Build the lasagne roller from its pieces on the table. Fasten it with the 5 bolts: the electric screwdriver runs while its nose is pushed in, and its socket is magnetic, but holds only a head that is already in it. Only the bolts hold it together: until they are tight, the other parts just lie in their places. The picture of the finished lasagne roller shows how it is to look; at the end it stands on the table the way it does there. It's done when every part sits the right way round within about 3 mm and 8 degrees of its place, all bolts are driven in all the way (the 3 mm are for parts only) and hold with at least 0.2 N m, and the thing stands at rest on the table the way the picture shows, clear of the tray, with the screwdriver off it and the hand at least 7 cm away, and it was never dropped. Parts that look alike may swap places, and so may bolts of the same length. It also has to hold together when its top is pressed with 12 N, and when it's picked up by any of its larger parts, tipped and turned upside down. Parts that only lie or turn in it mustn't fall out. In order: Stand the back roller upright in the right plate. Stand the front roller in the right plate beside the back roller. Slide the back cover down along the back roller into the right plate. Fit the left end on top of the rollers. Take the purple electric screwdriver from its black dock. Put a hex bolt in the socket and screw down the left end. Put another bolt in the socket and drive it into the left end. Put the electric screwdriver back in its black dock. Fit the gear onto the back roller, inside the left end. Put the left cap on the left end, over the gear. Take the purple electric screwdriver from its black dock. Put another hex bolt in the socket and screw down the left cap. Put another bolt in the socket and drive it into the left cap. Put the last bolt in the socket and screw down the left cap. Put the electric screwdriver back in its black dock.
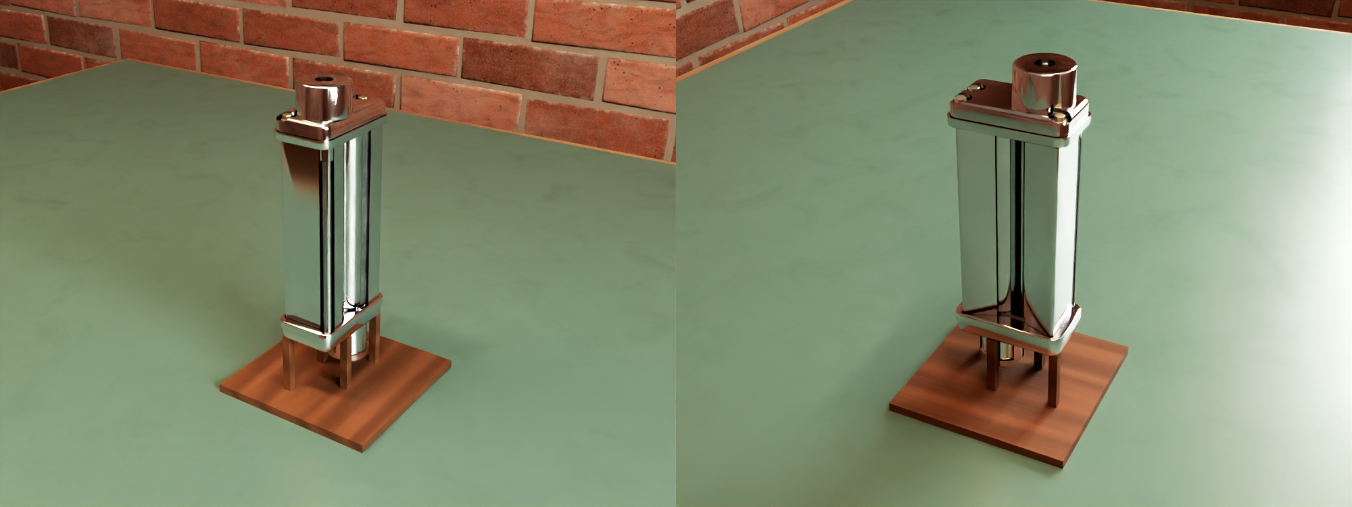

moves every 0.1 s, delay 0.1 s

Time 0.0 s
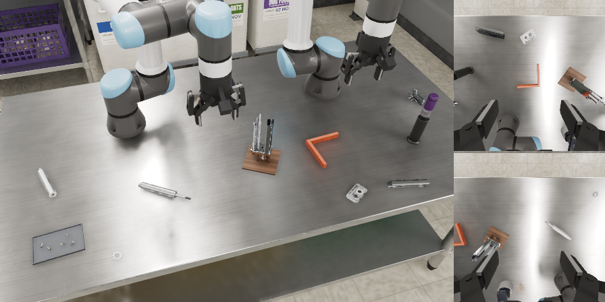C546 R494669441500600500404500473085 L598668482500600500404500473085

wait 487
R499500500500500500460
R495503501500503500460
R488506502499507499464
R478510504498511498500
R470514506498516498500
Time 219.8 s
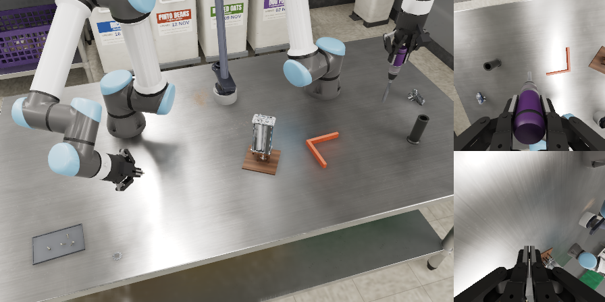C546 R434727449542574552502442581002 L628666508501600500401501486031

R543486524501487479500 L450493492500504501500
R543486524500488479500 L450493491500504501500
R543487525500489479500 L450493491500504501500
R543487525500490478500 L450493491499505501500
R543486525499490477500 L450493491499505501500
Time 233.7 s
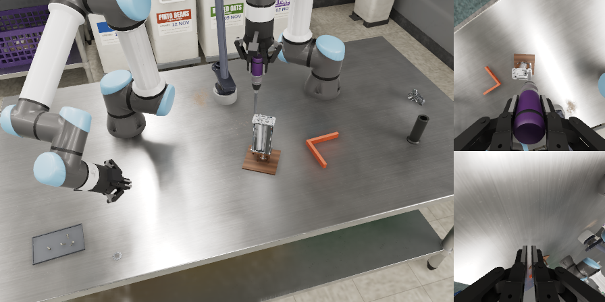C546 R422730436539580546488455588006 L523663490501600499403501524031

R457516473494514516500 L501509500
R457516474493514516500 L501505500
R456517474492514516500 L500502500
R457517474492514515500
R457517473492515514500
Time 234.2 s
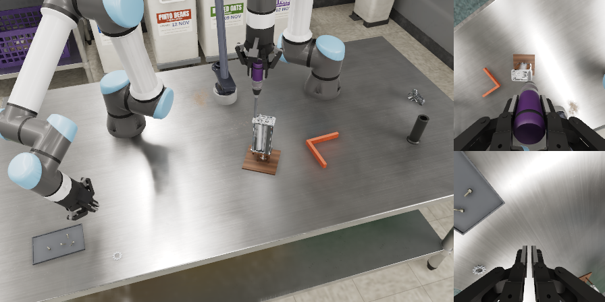C546 R399739422524593528524466591006 L523667490500600499403501525031

R457516473491515513500
R457516473490515512500
R458515474490515512500
R462514477491514511500
R467512480492512509500
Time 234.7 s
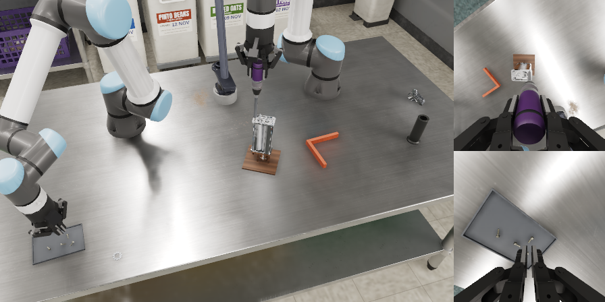C546 R375747408508599509554488583006 L523667490500600499403501525031

R476509485493509507500
R484506490495506504500
R493503495497503502500
hold
hold
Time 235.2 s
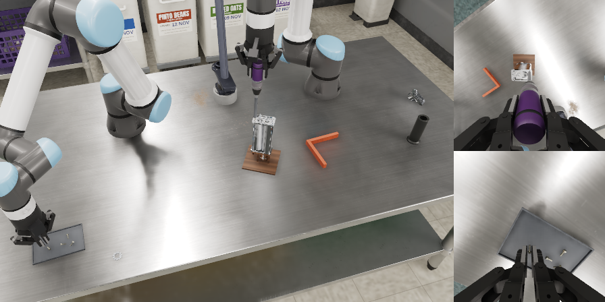C546 R366751402501600501564499577006 L523667490500600499403501525031

hold
hold
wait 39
R500502500500501500500
R500504500500502500500
R500505500500502500500
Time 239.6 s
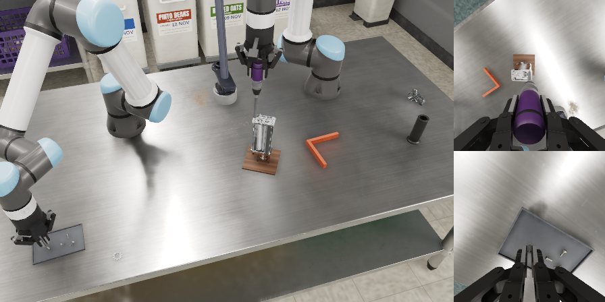C546 R366751402500600500565500576006 L523667490500600499403501525031

R500505500500502500500
R500506500500502501500
R500506500
R500505500500501500500
R500504500
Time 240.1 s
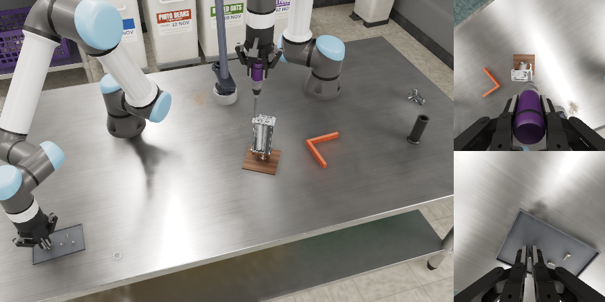C546 R366754402500600501567500574006 L523667490500600499403501525031

R500503500
R500503500
hold
R501502501
hold
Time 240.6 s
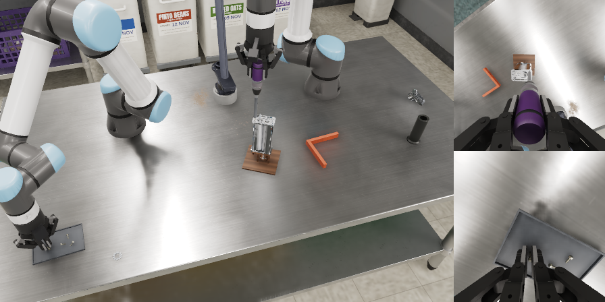C546 R366756402500600500568500574006 L523667490500600499403501525031

R500502500
hold
R500500500
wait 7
R500501500
hold
R500501500500500500495
hold
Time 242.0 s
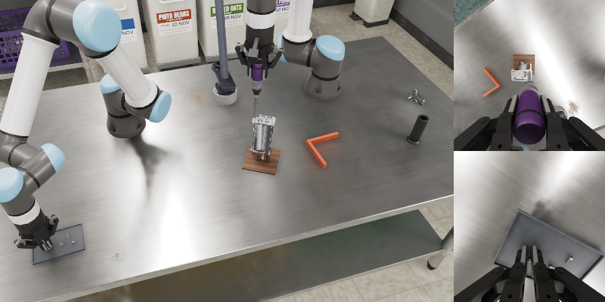C546 R366756402500600500568500574006 L523667490500600499403501525031

hold
hold
hold
hold
hold
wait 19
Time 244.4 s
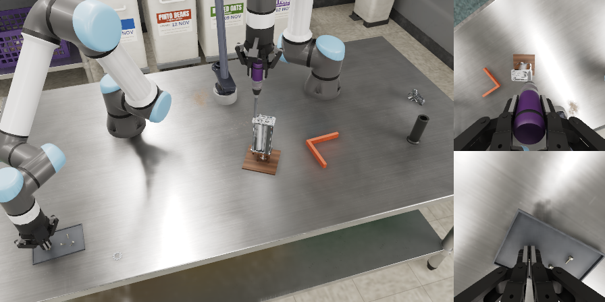C546 R366756402500600500568500574002 L523667490500600499403501525031

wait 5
L500500500
L500502500
L500504500
L500504500
L500504501
L500505501
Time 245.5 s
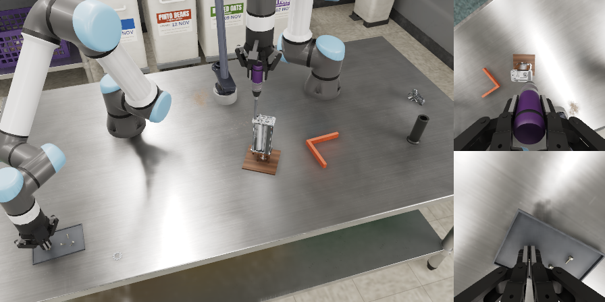C546 R366756402500600500568500574002 L523669490501600499403501525031

L500505500
L500504500
R500500500 L500499500
hold
hold
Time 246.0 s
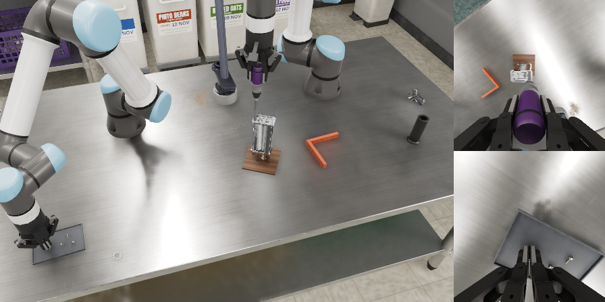C546 R366756402500600500568500574002 L523670490501600499403501525031

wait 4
L500500500
L500503500
L500505500
L500505500
L500504500
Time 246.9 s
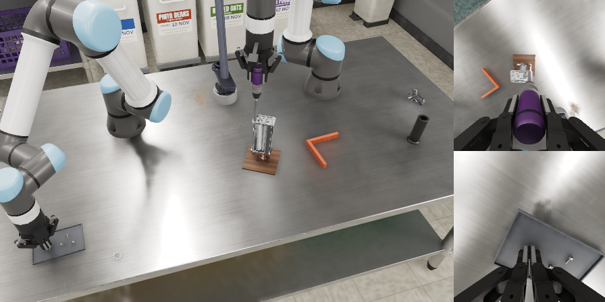C546 R366756402500600500568500574002 L523671490501600499403501525031

L500504500
L500504500
L500505500
hold
hold
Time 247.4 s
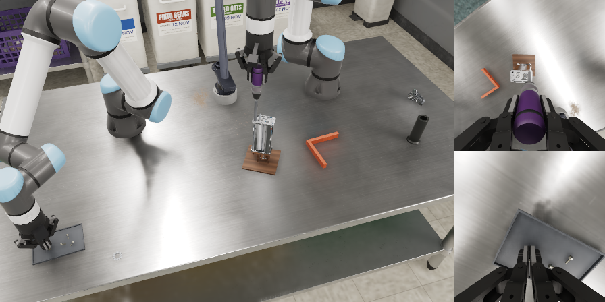C546 R366756402500600500568500574002 L523671490501600499403501525031

hold
L500505500
hold
hold
hold
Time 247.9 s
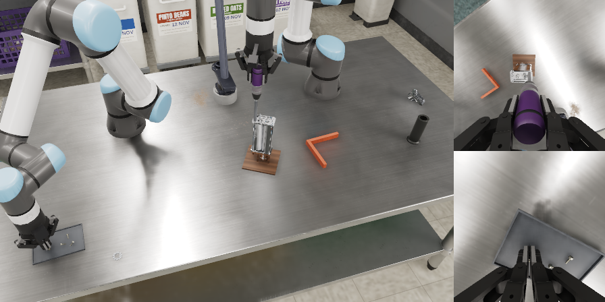C546 R366756402500600500568500574002 L523671490501600499403501525031

hold
L500505500
hold
hold
L500505500
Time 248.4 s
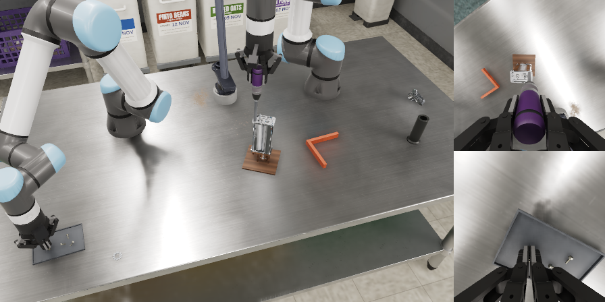C546 R366756402500600500568500574002 L523671490501600499403501525031

hold
hold
hold
L500505500
hold
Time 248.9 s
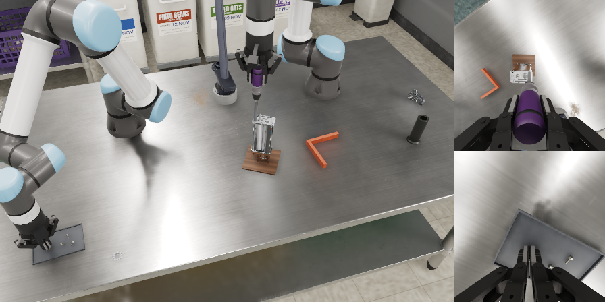C546 R366756402500600500568500574002 L523672490501600499403501525031

hold
hold
L500505500
hold
hold
